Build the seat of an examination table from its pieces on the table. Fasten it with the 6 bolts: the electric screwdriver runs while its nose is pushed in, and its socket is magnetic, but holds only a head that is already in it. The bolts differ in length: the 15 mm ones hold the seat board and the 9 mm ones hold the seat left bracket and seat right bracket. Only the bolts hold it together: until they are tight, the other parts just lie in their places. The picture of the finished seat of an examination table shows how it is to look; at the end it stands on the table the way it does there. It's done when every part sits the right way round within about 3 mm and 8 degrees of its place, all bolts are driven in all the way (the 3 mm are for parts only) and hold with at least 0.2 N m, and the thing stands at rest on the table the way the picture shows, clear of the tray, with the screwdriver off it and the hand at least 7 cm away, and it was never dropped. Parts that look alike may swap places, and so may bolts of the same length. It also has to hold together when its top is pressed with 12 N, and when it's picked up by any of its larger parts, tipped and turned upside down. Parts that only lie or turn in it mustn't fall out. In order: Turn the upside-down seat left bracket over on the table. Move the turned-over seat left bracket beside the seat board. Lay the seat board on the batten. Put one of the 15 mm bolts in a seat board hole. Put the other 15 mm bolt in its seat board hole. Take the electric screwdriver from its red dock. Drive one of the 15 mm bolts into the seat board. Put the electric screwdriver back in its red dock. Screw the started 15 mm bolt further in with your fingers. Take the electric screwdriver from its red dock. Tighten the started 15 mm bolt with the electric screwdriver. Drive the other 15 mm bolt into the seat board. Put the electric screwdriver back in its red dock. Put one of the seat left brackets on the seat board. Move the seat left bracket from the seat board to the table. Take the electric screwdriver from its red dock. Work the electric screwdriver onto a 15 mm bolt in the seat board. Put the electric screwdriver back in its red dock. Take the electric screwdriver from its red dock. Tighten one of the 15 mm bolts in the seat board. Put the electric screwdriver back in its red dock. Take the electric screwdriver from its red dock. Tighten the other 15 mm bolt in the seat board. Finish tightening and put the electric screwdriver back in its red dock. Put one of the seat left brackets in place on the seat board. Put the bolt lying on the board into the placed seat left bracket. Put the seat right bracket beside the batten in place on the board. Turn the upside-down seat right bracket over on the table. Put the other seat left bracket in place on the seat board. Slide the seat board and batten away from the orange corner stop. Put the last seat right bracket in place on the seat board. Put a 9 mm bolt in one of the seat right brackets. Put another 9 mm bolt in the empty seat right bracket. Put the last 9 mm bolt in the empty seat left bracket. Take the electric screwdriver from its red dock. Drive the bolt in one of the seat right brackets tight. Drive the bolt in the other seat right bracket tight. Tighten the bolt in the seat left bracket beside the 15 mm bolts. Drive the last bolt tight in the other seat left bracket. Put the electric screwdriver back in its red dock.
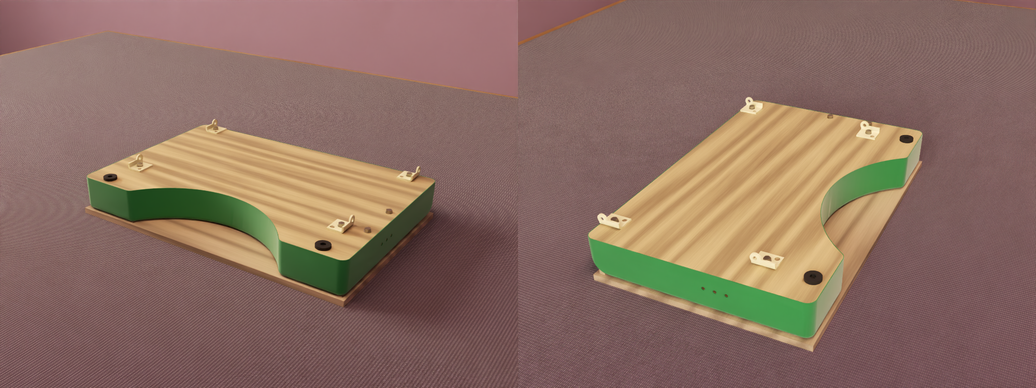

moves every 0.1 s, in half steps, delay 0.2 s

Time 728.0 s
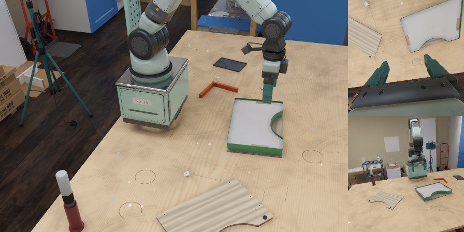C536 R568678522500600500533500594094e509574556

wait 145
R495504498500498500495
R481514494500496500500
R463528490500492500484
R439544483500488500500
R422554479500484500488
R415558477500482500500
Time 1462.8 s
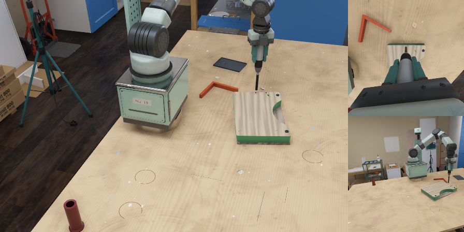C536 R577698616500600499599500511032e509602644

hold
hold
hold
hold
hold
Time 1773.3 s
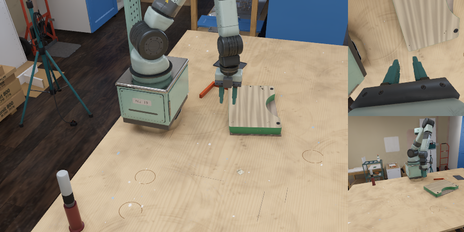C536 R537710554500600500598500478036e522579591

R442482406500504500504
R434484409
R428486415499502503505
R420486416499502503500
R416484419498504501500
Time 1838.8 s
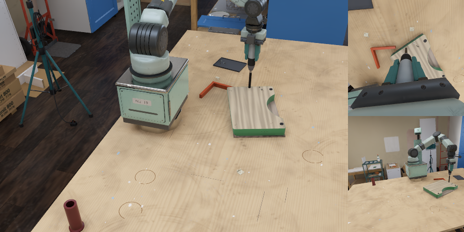C536 R572702627500600500590500457031e502610653

hold
R498504501
hold
R500500500
R498502501
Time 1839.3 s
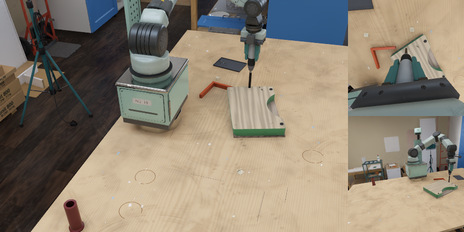C536 R572702627501600501590500457031e502610653

R498502501
hold
hold
hold
hold
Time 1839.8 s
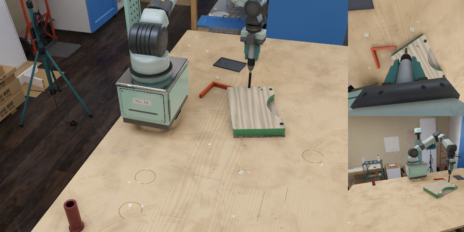C536 R572702628501600500590499457032e502610653

R500502500
hold
R500502500
Re503506503
hold
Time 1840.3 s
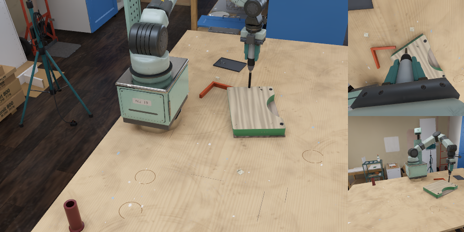C536 R572702628501600500590499457031e502610653

R500504500
R500502500
hold
hold
hold
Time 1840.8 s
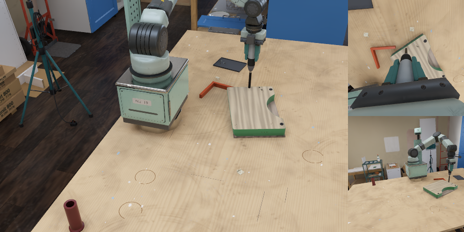C536 R572702627501600499590499457031e501611654

hold
hold
hold
hold
hold
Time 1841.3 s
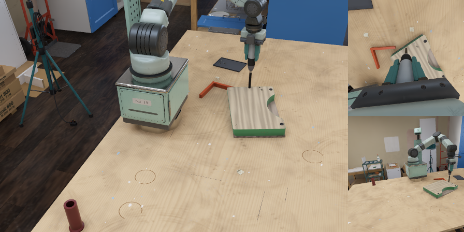C536 R572702627501600500590499457032e501610654

hold
hold
hold
hold
hold
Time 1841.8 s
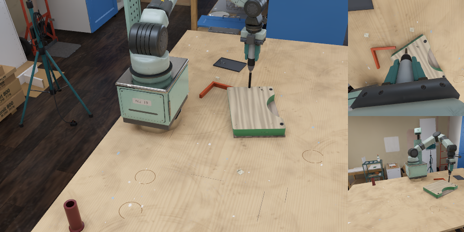C536 R572702628501600500590499457031e501611654

hold
hold
hold
hold
hold
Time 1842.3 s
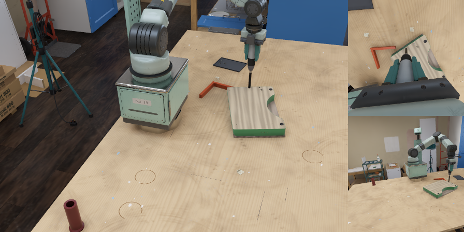C536 R572702628501600500590500457032e501610654

hold
hold
hold
hold
hold
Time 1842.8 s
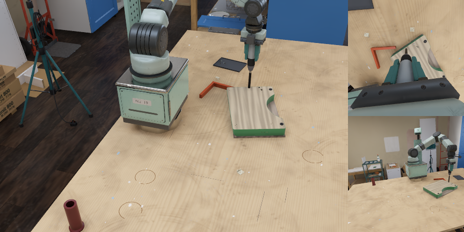C536 R572702628500600500590500457031e502611654

hold
hold
hold
hold
hold
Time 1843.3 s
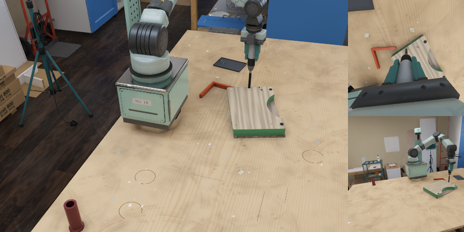C536 R572702627501600501590500457031e502610654

hold
hold
hold
hold
hold
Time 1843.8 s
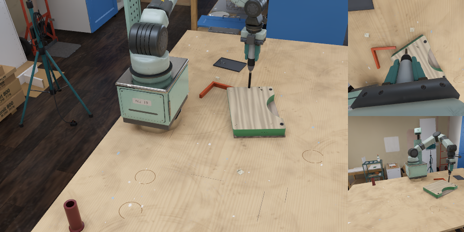C536 R572702627500600501590500457031e502610654

hold
hold
hold
hold
hold
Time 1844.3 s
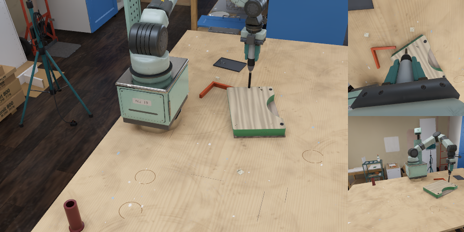C536 R572702627500600501590500457031e502610654

hold
R500504500
R500506500
R500504500
hold
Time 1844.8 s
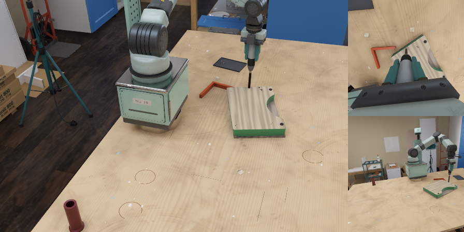C536 R572702628500600500590500457032e502610654

hold
hold
hold
hold
hold
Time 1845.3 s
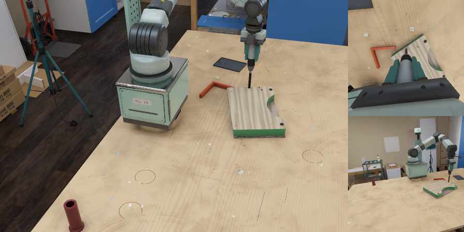C536 R572702627500600500590500457031e502611654

hold
hold
hold
hold
R500506500
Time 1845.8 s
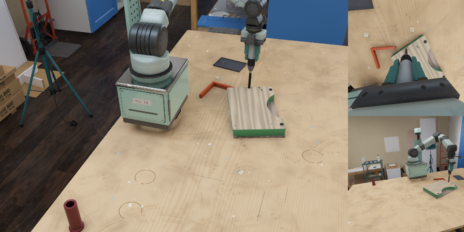C536 R572702627500600499590499457032e501611654

hold
hold
hold
hold
hold
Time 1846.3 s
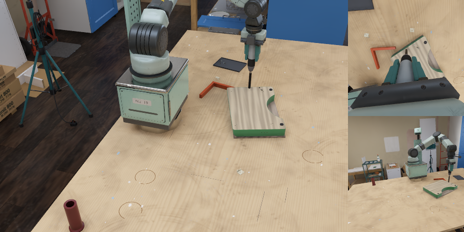C536 R572702628501600501591500458032e502610654

hold
hold
hold
hold
hold
